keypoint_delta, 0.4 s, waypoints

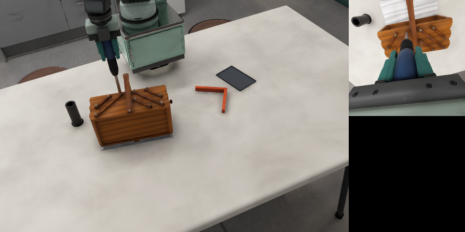R -250 592 887, 0 100 0, 98 0 17, 34. Camera 920, -5 70 71, 100 8 0

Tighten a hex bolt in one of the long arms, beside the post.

R500504500533499506468499495
